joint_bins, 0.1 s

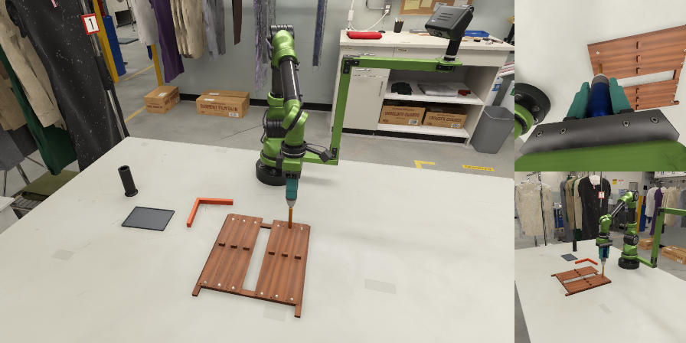R joints -13 2 5 121 -17 66 88, 302 101 162, 2 2 -100, 100 2 2, 34. Camera 987 174 691, -80 -21 -56, -24 97 -2

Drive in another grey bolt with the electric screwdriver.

128 127 128 125 127 132 127 65
